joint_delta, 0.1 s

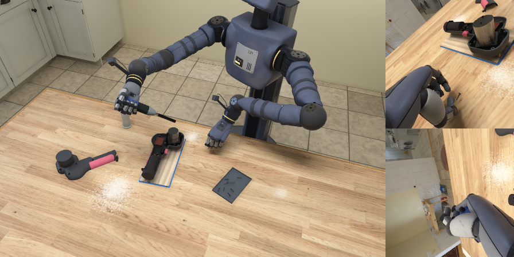R joints 76 11 -45 61 61 -39 136, 795 24 367, 44 84 31, 66 -8 -74, 0, tips 36 65 103, 20 38 69, 5 37 69, -9 33 68, -22 30 67. L joints 92 46 -113 131 34 -74 109, 467 135 32, 7 -11 -99, -99 -13 -5, 3, tips 18 -34 107, 18 -60 108, 7 -43 74, -10 -40 66, -21 -39 60. Torso joints 573. Base. Camera 1151 725 1016, -49 -52 -70, -73 69 0

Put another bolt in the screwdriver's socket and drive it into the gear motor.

R488499506505493498498500t497509495i500507484m500507483r499507479l499508478 L443446528485493373660501t500500500i500500500m500500500r500500500l500500499 T511 B500500500
